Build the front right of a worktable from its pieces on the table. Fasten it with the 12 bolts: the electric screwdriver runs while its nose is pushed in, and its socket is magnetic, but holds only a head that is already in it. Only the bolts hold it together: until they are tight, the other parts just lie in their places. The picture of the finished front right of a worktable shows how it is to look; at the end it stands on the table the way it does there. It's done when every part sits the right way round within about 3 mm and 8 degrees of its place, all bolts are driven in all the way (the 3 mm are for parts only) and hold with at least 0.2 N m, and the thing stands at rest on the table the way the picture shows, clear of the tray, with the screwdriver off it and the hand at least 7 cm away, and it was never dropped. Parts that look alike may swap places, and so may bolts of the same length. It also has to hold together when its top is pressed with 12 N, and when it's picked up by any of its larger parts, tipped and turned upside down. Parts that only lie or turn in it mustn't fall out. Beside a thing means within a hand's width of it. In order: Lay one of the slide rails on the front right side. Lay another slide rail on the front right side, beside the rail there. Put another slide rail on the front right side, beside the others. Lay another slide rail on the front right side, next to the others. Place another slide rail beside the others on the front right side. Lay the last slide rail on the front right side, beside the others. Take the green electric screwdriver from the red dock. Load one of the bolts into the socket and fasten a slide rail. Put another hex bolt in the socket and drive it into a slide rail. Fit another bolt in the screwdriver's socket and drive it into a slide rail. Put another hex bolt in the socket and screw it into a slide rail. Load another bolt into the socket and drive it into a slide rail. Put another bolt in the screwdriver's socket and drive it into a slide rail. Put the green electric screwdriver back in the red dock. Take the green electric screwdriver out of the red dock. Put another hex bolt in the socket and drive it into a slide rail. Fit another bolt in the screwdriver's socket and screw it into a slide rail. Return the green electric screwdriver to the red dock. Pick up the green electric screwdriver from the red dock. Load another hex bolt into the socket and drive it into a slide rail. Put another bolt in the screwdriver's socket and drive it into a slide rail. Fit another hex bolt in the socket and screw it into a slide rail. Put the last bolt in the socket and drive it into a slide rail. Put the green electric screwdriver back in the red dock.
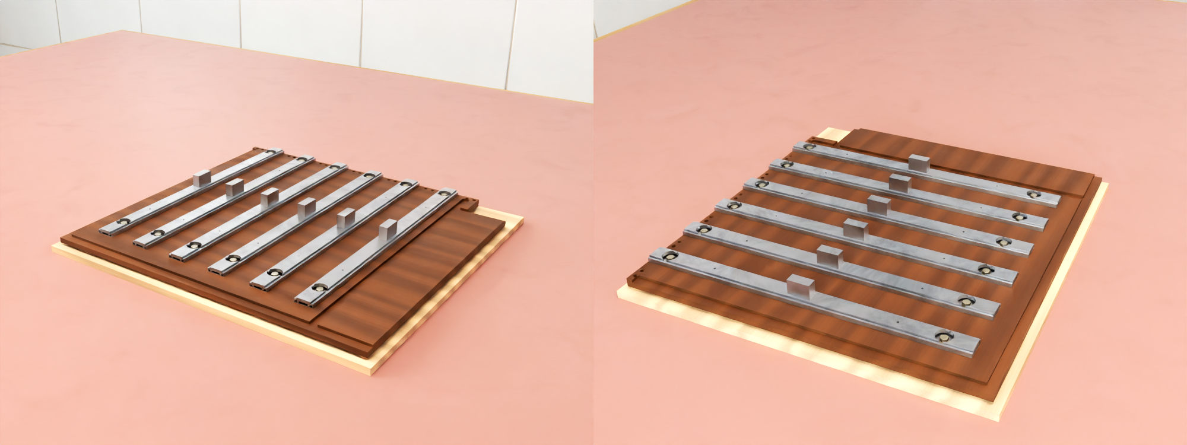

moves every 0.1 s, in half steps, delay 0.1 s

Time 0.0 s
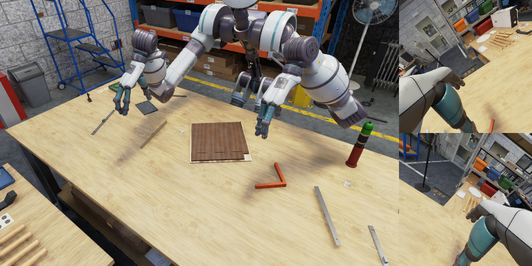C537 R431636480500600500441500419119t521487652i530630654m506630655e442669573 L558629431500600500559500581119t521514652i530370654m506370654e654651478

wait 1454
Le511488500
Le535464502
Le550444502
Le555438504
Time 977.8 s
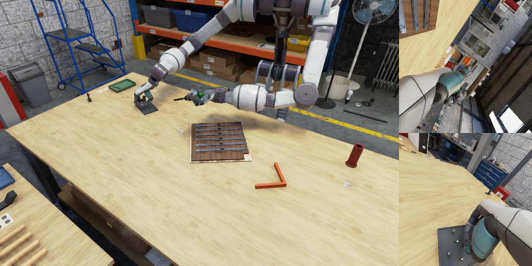C537 R407709597499600493400499507000t524550633i528565635m509554584e487644702 L487639526447418480539455580000t585384598i532444597m507450589e629662533

hold
hold
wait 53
R500496500
R502482500
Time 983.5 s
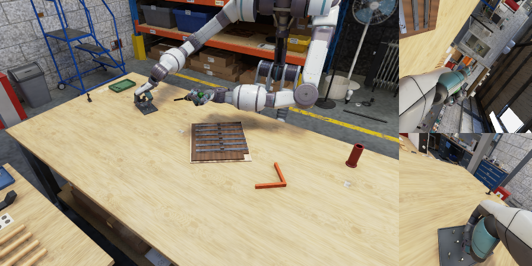C537 R407709596499600493400499507000t524550633i528565635m509554584e487644702 L487639526447418480539455580000t585384598i532444597m507450589e629662533

R504466499500496498500
R507464494500490490500
R512474491498482484500
R516484488498478482500e478466511
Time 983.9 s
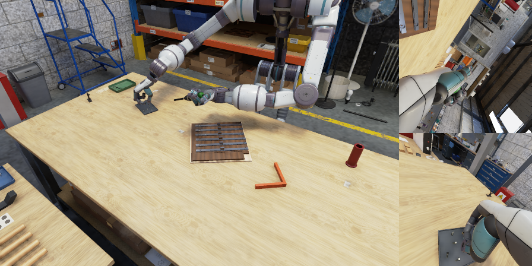C537 R408703596503600493400503502000t524550633i528565635m509554584e485641703 L487639526447418480539455580000t585384598i532444597m507450589e629662533

R516490490498478482500
R516494490500478482500
R516494488500478480500
R514494489498478480500
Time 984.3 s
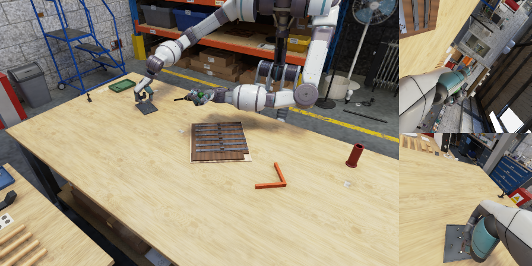C537 R412701593517598494402516486000t524550633i528565635m509554584e481635704 L487639526447418480539455580000t585384598i532444597m507450589e629662533

R512494491498478482500
R516494488500478482500
R516494488500478482500
R516494488502478481500
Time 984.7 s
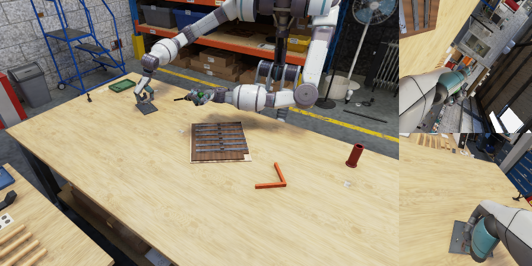C537 R416700591531595498409529470000t524550633i528565635m509554584e477631703 L487639526447418480539455580000t585384598i532444597m507450589e629662533

R518496488502478481500
R515494486502478481500
R515494486504478481500
R515494484506478482500
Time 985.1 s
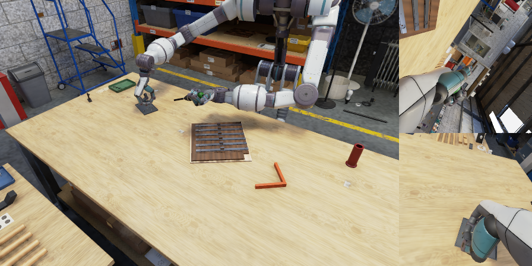C537 R420699588543590506420541456000t524550633i528565635m509554584e473629699 L487639526447418479539455580000t585384598i532444597m507450589e629662533

R517496484506478482500
R517494484507478484500
R517492486507480484500
R517494486509480484500
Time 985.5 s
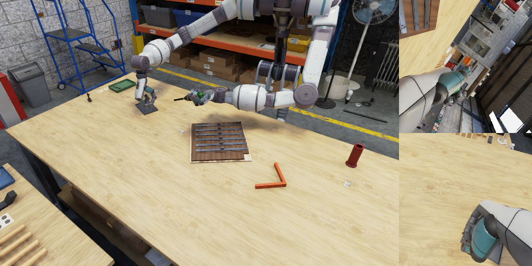C537 R424697586552584518434553447000t524550633i528565635m509554584e470629691 L487639526447418479539455580000t585384598i532444597m507450589e629662533

R519496485509478484500
R521498485507478484500
R517498486507478484500
R516498488507482486500
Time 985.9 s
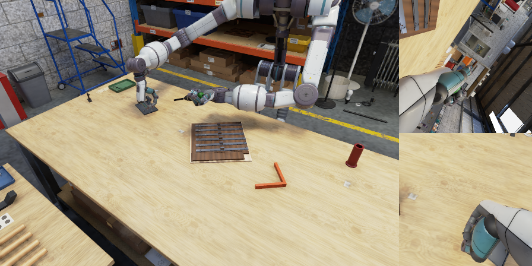C537 R429696583558576531450563441000t524550633i528565635m509554584e468631681 L487639526447418479539455580000t585384598i532444597m507450589e629662533

R512498491506486489500
R507498496
R502498498502498498500
hold
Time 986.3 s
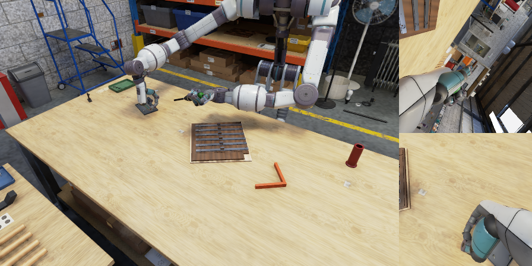C537 R431696582560570539459568439000t524550633i528565635m509554584e467632674 L487639526447418479539455580000t585384598i532444597m507450589e629662533

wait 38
Ri500499500
hold
hold
hold
hold
hold
hold
hold
hold
hold
hold
hold
R504498499
R513492493
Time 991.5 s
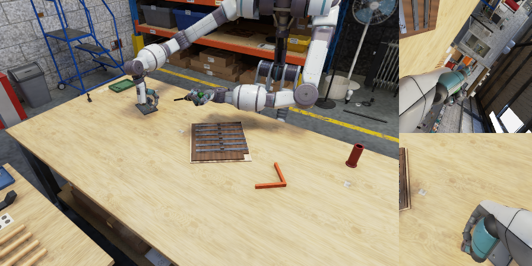C537 R431696582560570539460568439000t524550633i528565635m509554584e467632674 L487639526447418480539455580000t585384598i532444597m507450589e629662533

R525486484
R533480474498500502500
R540476469
R541472464498502500500
